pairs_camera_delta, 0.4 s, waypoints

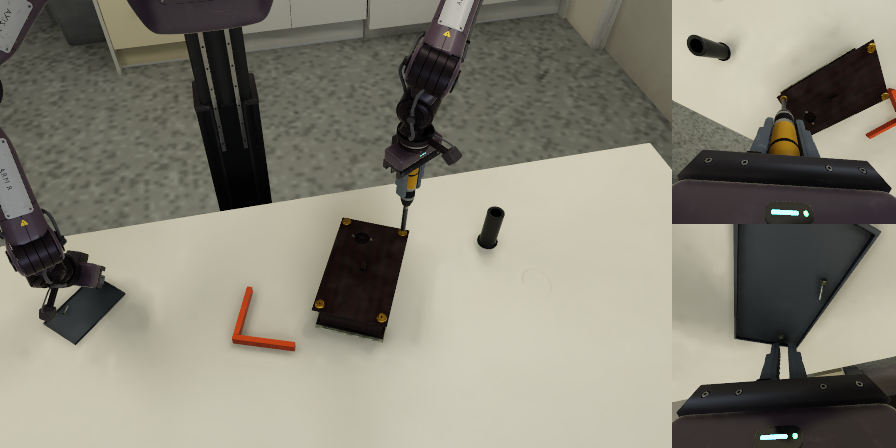R -535 122 1299, 7 21 98, -99 -11 10, 11. L 148 -77 1188, 1 64 77, -78 49 -40, 30. Base. Camera 1100, -1 -64 -77

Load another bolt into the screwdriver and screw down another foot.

R: position x=+0 y=+0 z=+0 | L: position x=+1 y=-2 z=+2 rotation rx=-0.3 ry=-0.1 rz=+0.0 grip=-30 | base forward=+0 left=+0 turn_left=+0.0
